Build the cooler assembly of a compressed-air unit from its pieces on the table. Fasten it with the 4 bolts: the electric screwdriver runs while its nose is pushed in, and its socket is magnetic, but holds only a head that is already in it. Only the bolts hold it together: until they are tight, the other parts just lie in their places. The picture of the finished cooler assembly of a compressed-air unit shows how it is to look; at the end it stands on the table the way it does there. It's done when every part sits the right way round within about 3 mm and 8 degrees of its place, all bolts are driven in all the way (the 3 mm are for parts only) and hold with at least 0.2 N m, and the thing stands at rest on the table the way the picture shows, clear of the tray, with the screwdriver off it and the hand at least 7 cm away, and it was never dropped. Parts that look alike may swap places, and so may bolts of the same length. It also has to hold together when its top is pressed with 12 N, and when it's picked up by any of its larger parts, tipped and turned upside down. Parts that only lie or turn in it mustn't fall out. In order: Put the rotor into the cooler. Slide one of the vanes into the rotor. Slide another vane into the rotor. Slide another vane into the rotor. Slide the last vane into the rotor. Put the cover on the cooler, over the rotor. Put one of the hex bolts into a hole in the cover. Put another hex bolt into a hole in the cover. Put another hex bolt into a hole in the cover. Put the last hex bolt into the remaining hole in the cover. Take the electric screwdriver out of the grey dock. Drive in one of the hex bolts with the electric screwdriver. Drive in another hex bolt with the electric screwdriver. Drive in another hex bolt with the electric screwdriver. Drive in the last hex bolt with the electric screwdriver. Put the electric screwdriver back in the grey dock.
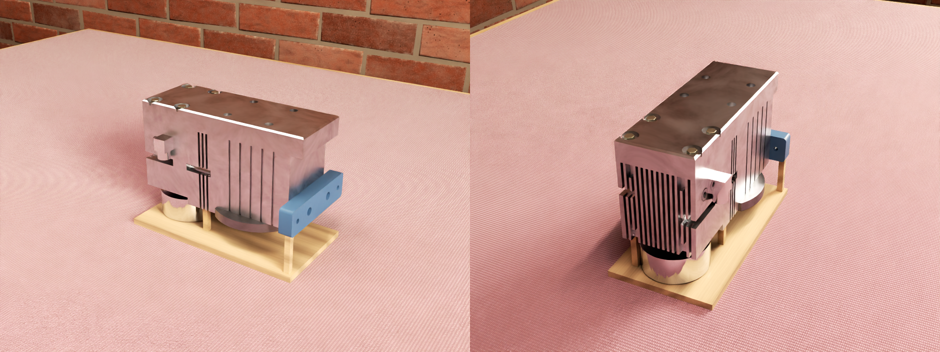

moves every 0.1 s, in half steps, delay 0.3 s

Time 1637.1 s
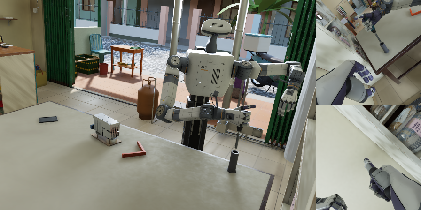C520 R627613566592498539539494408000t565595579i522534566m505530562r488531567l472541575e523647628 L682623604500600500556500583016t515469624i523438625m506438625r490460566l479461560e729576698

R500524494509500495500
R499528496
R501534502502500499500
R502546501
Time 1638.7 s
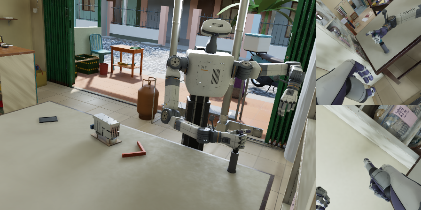C520 R626643564592492539539499408000t565595579i522534567m505529562r489531567l472541575e532656639 L682623603500600500556500583016t515469624i523438625m506438625r490460566l479461560e729576698

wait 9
R500500500
hold
hold
Ri500502497m500503498r500502498l500500499
Ri500508513m500508516r500508514l499505505
Ri500527532m500527539r499527532l498516512
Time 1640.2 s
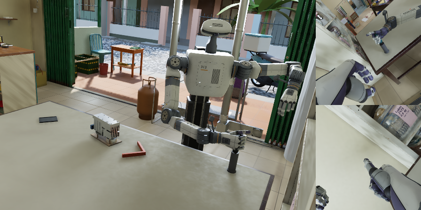C520 R627643564592492539539499408000t565595579i522534567m505530562r489531567l472541575e532656639 L682623604500600500556500583016t515469624i523438625m506438625r490460566l479461560e729576698

Ri501539532m500547544r498543535l497524514
R502500499i501538522m500549530r498534522l497518509
R502502499502500499500i501522508m500529511l498509504
R500500500i501510502m499512502r500509501l499505501
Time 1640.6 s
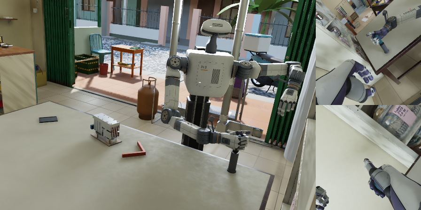C520 R626643565592492539539500408000t564596579i522549591m505544591r489547591l471552584e532656639 L682623604500600500556500583016t515469624i523438625m506438625r490460566l479461560e729576698

Rr500505501
Ri500501500
hold
hold
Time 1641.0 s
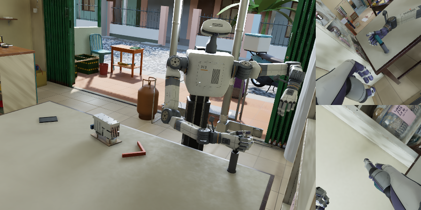C520 R627643564592491539539501408000t564596579i523580605m505584611r487576605l468567591e532656639 L682623604500600500556500583016t515469624i523438625m506438625r490460566l479461560e729576698

R500498500
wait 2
R500498500
R501498498
R501498496
R498498492e497494490
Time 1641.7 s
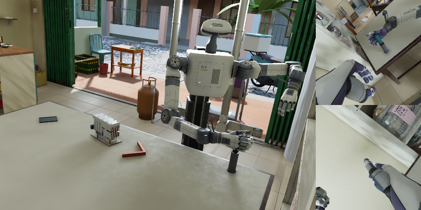C520 R627643564592491539539501408000t564596579i523580605m504584611r487578606l468568591e532656639 L682623604500600500556500583016t515469624i523438625m506438625r490460566l479461560e729576698

R496500487
R494502481
R490502474
R486502467
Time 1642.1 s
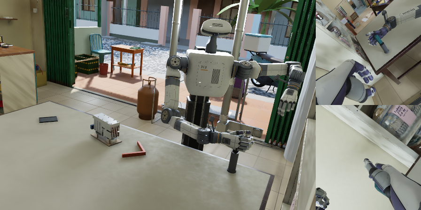C520 R626643563592491539539500408000t564596579i523580605m504584611r487578606l468568591e532655639 L682623604500600500556500583016t515469624i523438625m506438625r490460566l479461560e729576698

R484504463
R479504458
R473502458
R471494459
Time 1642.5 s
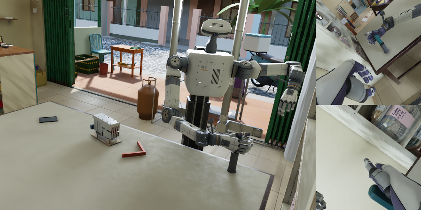C520 R624643558592491539539501408000t564596579i523580605m504584611r487578606l468568591e533653635 L682623604500600500556500583016t515469624i523438625m506438625r490460566l479461560e729576698

R474482462
R481466472
R486448481
R493432492
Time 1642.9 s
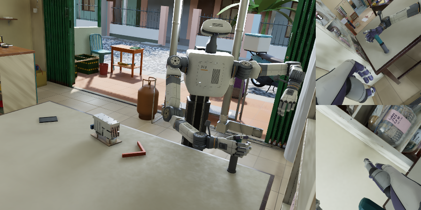C520 R619643549592491539539501408000t564596579i523580605m504584611r487578606l468568591e534649629 L682623604500600500556500583016t515469624i523438625m506438625r490460566l479461560e729576698

R497424497e476484484
R500430500
R501442502
R501460502
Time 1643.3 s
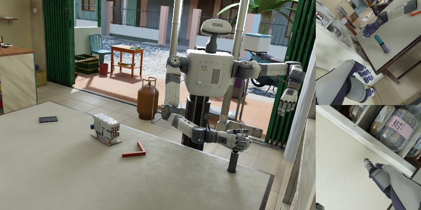C520 R616629546592491539539501408000t564596579i523580605m504584611r487578606l468568591e530644624 L682623604500600500556500583016t515469624i523438625m506438625r490460566l479461560e729576698

R501472502
hold
R500496500
hold
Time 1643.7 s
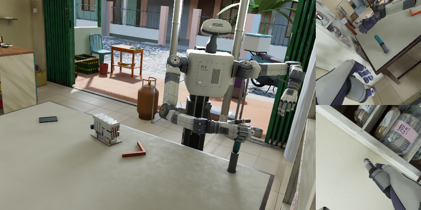C520 R616620546592491539539501408000t564596579i523580605m504584611r487578606l468568591e528642623 L682623604500600500556500583016t515469624i523438625m506438625r490460566l479461560e729576698

hold
hold
hold
hold
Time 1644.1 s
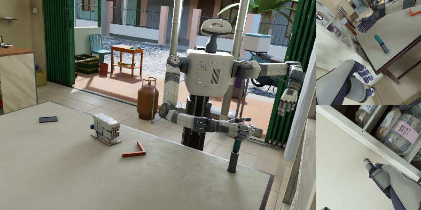C520 R616619546592491539539501408000t564596579i523580605m504584611r487578606l468568591e528642622 L682623604500600500556500583016t515469624i523438625m506438625r490460566l479461560e729576698

hold
hold
hold
hold
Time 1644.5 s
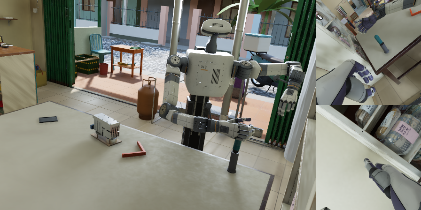C520 R616619546592491539539501408000t564596579i523580605m504584611r487578606l468568591e528642622 L682623604500600500556500583016t515469624i523438625m506438625r490460566l479461560e729576698

done
